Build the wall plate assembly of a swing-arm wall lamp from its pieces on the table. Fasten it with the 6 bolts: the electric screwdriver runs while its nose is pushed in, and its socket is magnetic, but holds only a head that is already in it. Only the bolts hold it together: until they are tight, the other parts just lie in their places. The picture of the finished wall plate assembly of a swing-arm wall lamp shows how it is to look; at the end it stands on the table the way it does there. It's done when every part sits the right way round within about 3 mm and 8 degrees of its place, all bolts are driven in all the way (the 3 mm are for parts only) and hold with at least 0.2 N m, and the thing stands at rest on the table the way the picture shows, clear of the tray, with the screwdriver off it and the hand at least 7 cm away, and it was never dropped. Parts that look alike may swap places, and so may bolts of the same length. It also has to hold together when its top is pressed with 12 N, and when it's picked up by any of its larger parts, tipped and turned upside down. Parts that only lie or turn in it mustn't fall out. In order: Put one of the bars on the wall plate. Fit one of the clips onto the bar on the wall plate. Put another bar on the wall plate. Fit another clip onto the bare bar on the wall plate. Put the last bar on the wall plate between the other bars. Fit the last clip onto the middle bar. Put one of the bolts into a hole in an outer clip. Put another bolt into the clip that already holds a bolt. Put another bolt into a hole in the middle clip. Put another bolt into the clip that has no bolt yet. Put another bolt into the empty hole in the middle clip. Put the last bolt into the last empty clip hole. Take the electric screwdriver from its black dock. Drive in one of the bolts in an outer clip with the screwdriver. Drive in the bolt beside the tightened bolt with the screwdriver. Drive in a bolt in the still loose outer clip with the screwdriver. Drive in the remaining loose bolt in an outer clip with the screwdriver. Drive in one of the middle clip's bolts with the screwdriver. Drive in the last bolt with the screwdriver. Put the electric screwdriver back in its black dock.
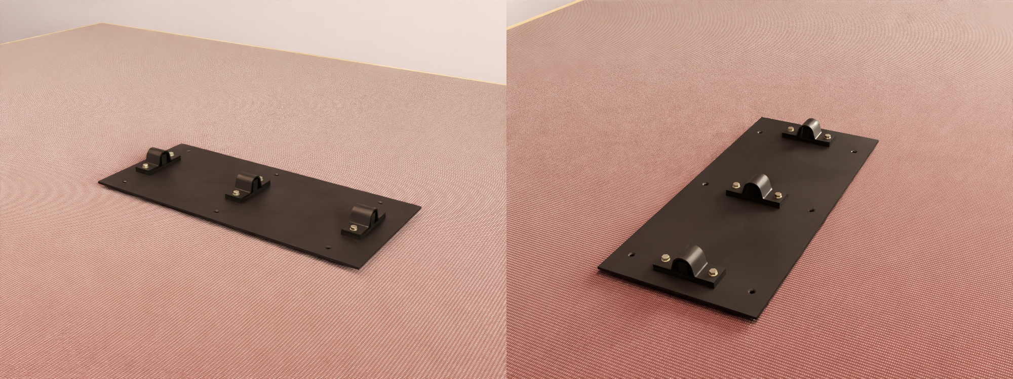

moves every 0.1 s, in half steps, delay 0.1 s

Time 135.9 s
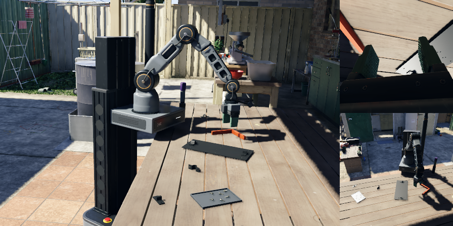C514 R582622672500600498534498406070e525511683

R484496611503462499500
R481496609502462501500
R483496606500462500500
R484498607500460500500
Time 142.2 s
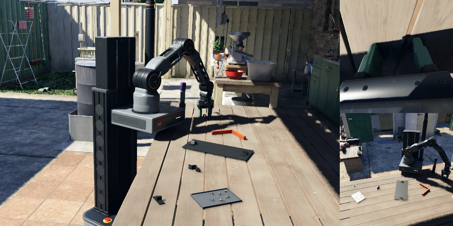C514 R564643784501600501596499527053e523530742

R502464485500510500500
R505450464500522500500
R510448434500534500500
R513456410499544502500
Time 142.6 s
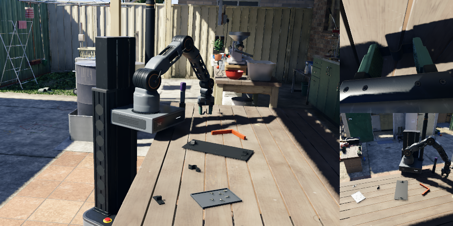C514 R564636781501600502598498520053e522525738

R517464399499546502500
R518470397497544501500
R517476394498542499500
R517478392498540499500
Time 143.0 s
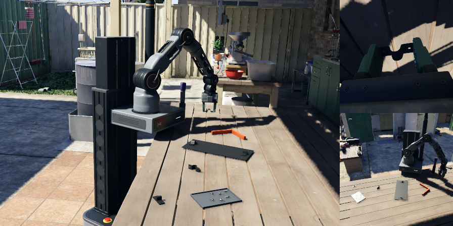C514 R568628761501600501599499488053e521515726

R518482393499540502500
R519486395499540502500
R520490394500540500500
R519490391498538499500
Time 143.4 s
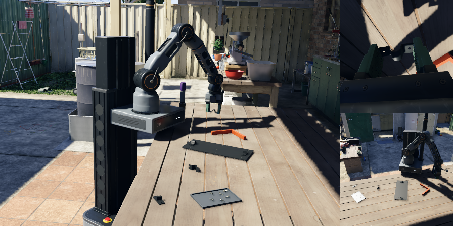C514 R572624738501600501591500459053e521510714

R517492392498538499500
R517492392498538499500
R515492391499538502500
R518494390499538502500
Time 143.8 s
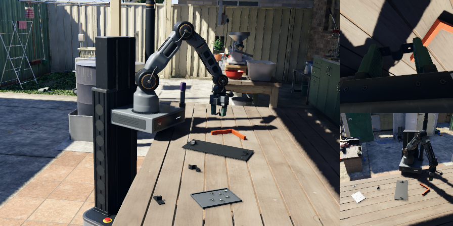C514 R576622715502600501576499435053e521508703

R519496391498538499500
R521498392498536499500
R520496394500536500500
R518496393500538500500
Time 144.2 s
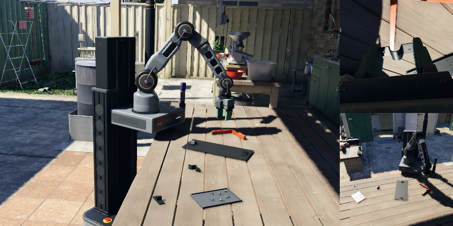C514 R580621692502600500556499417053e522508693

R518496393497538501500
R518498393497538501500
R519502391498540499500
R519506391500540500500
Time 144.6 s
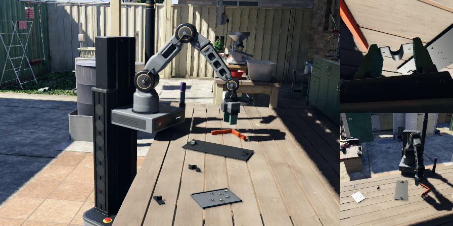C514 R584620669501600500531499405053e524511683

R520508394500540500500
R519510395500540500500
R517510394498542499500
R517512394498542499500
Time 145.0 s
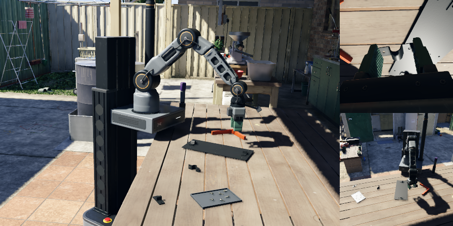C514 R588621647501600500501500400053e528517672

R516518396497544501500
R514528400500546500500
R513540417500542500500
R510548439498534499500
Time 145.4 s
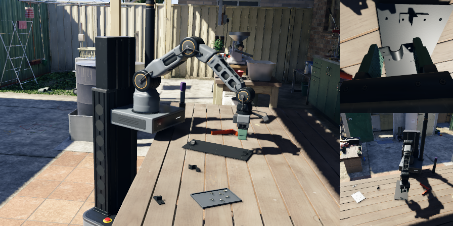C514 R591625624501600499469500405053e531527660

R506538469498518499500
R503522490
R502508501
hold
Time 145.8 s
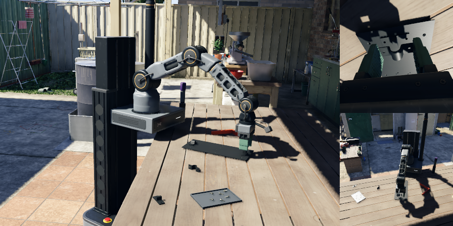C514 R592633616501600499454500411053e534535655

R499500502500500500500
hold
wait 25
R500502500
R500512500
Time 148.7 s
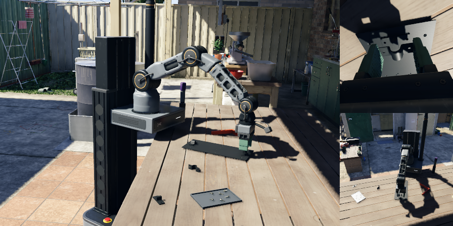C514 R592633616501600499455500411053e534535655

R499522502
R499526502499502502500
R501522503
R502516501
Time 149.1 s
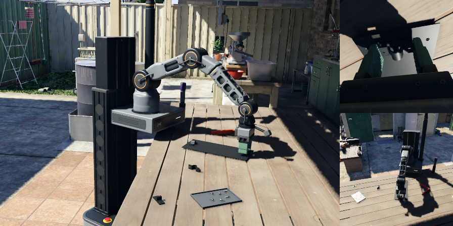C514 R592638617501600499454499411053e535537655

R500510500
hold
R500502500
R500500500
hold
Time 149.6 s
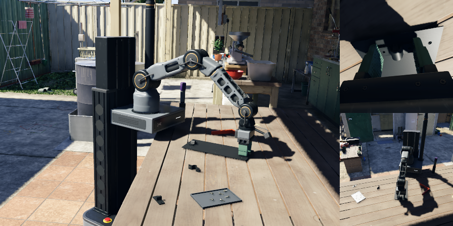C514 R592640617501600499454499411053e536539655

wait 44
R500500500502500501515
R500500500502500501508
R500500500500500500500
R500500500
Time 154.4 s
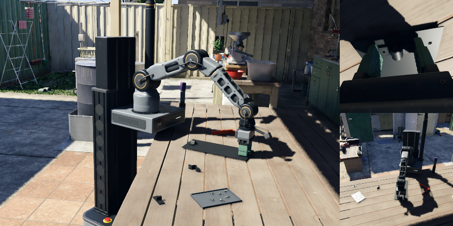C514 R592640617500600499454499411060e536539654

hold
R500496500
R500490500
R500480500
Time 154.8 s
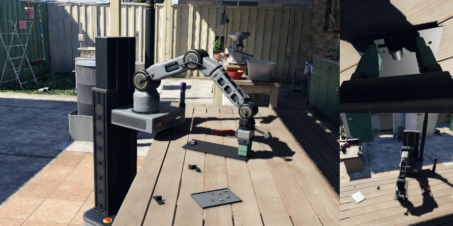C514 R592639617500600499454499411061e536539654

R500472500
R498462499
R498452499
R498454499
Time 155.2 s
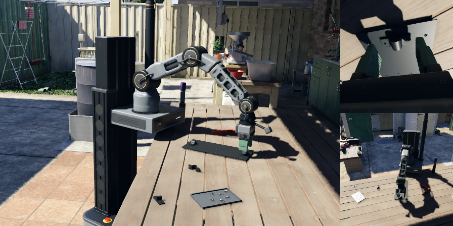C514 R592632617500600499454499411061e534536655

R500464500
R500480500
hold
hold
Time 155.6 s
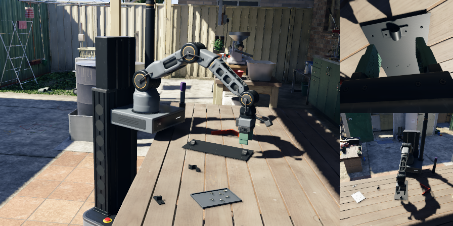C514 R592626617500600499454499411061e532531657

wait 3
B499500498
R496500495 B497500492
R488500484500504500500 B495500483
R479500472500506500500 B491500472
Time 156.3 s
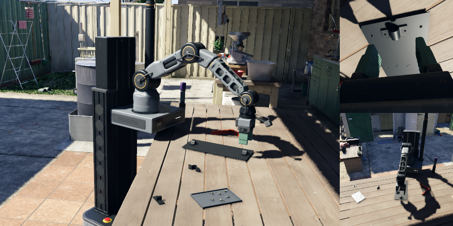C514 R591626616500600499453499412061e531531656

R473500463500508500500 B488500463
R468498463500508500500 B485501454
R469500466500508500500 B482501446
R469500470500508500500 B479501439
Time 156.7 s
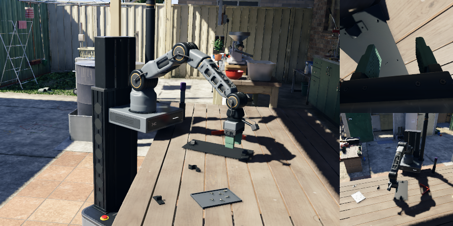C514 R572626600500600499440499420061e520531649

R470500476500508500500 B477501434
R472498477500506500500 B475502427
R474500480500506500500 B474502423
R476500486500506500500 B473502420
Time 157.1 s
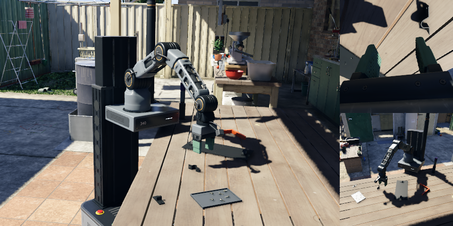C514 R536626582500600499422499437061e498532643

R483500493 B473502420
R487500495498502499500 B472502417
R490500497 B472502417
R494500499500502500500 B472502418
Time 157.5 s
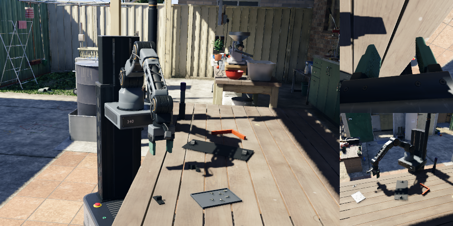C514 R492626575500600499408499460061e472532644

R502500501 B473502421
R508500502500498500500 B474502424
R515498502 B476502429
R522500501500496500500 B478502436
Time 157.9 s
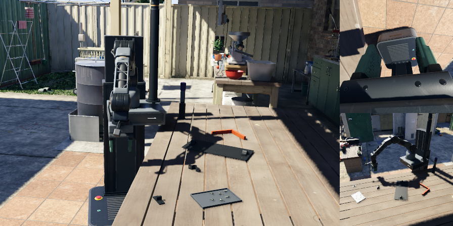C514 R452626580500600499401499483061e449531651

R529500498500494500500 B480502442
R532500500500494500500 B482501450
R536500498500494500500 B485501459
R541500496500492500500 B488501466
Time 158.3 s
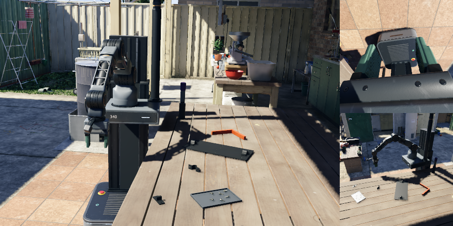C514 R430626589500600499400500497061e437531660

R540500495500492500500 B492501475
R542500495500492500500 B495501485
R547500495500492500500 B499501494
R544500496500492500500 B507501498
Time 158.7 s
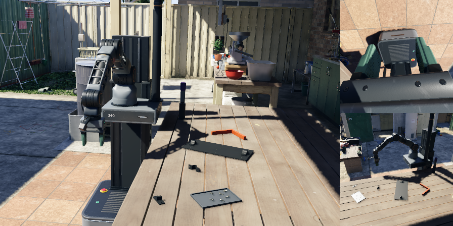C514 R427626593500600499400500499061e435531664

R534500497500494500500 B518501500
R519502495 B529500498
R505502499 B540500495
R496502500 B549500495
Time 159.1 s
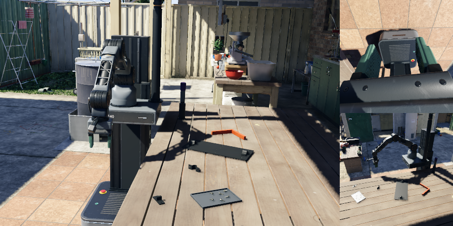C514 R435626586499600499400499494061e438531657

B557500498
R501500498 B562500498
B566500498
B568500498
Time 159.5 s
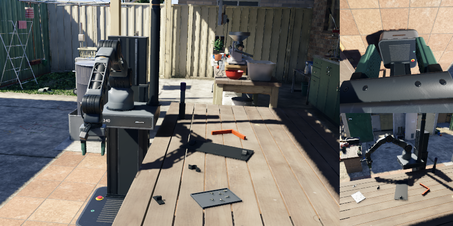C514 R432626563500600499400500495061e436531634

B568500498
B565500498
B560500498
R502500501 B553500499
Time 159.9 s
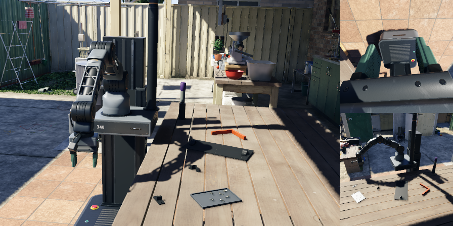C514 R430626534500600499400500495061e434531606

R502500501 B545499499
B534499499
B524499500
R503498502500498500500 B512500502
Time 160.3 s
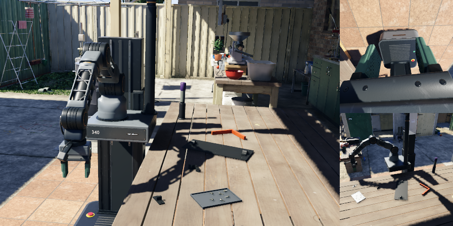C514 R428626515500600499400500495061e432531587

hold
R503498502
hold
hold
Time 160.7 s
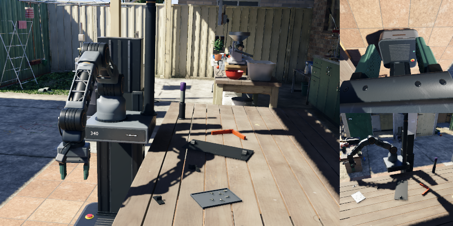C514 R428626512500600499400500494061e432531584

hold
hold
R498500499
hold
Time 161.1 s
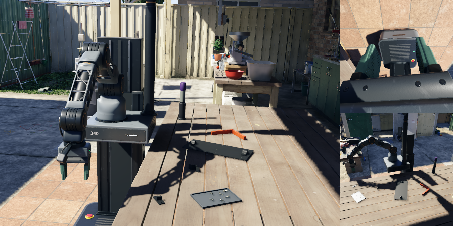C514 R428626512500600499400500494061e432531584

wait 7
R500498500
R500492500
R503480499500496500508
R514464499500484500500
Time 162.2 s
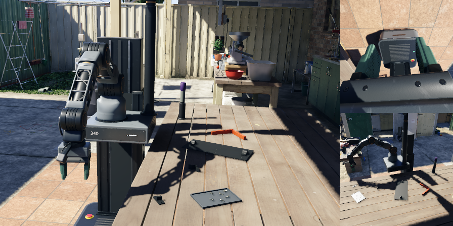C514 R428625512500600499400500494061e432531584

R529452498500466500500
R556460495500446500500
R577474491500432500500
R591488491500426500500
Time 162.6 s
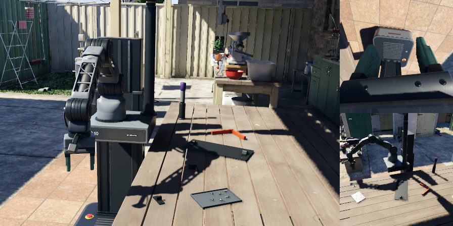C514 R435617511500600499404499471068e435527586

R596498491500426500500
R599506493500426500500
R600512491500424500500
R598516490501424498500
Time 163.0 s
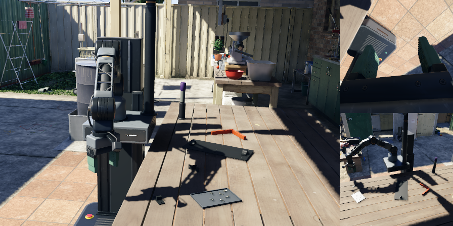C514 R455616510499600499433499425069e445530585

R596520491501426498500
R595526493498426499500
R595532493498424499500
R590540492500426500500
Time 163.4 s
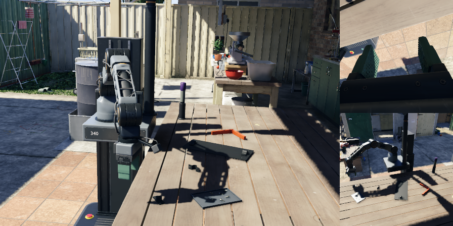C514 R476620508500600499483499401069e455537583

R582548490500428500500
R565556492500438500500
R543556493499452497500
R521540496499474497500
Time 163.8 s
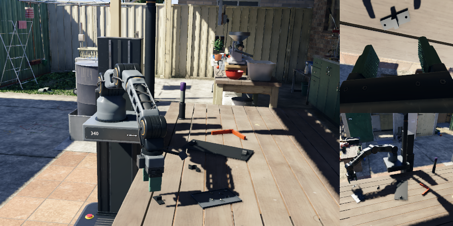C514 R493630506499600499534499406069e464552580

R508522498
hold
hold
hold
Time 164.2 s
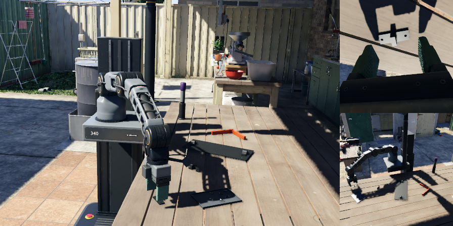C514 R496636506500600499545499411069e465558580

hold
R500500500
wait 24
R501506503500500500492
R506520506
R509526508
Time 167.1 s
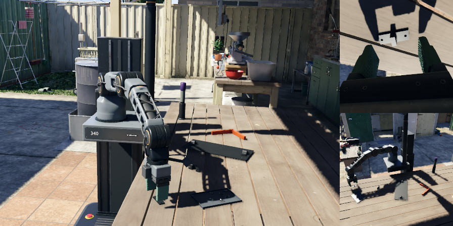C514 R496636506500600499545499411069e465558580

R508526507
R504518505
R501514503
R500508500
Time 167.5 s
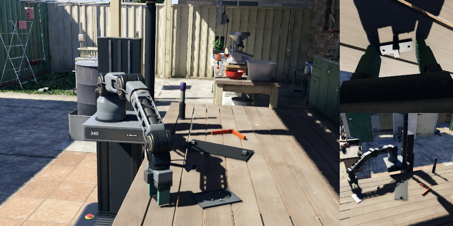C514 R497642507500600499545499411061e466560580

hold
hold
R500500500500500500460
R500500500499500502460
R500500500499500502460
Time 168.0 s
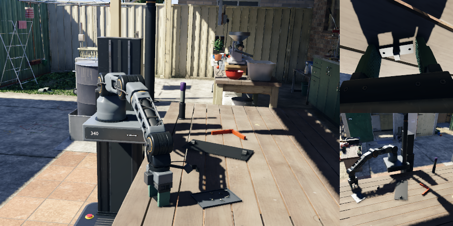C514 R498643507500600499545499411061e466561580

hold
R500500500500500500460
R500500500500500500490
R500500500500500500490
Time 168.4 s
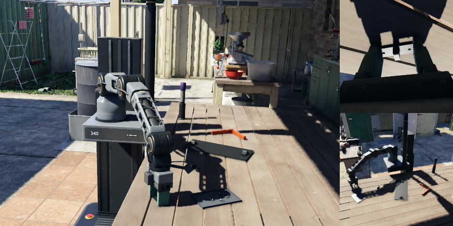C514 R498643508500600498545499411054e466561580

R498500499501500498490
hold
hold
R500500500
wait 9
R500498500
R501492498
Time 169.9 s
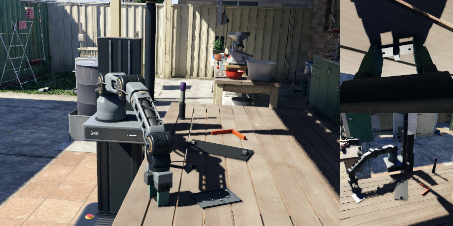C514 R497642507500600499545499411054e466561580

R502478504500498500500
R509456517500490500500
R519444539500480500500
R536446562503468502500
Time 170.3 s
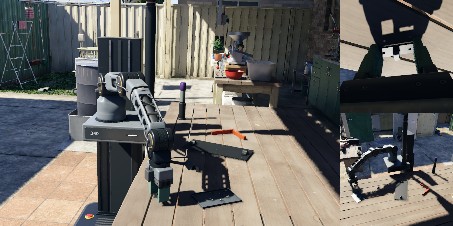C514 R498638509500600499547499412054e466556581

R547456583507462504500
R550464589508458502500
R550470594508458502500
R549478591506458501500
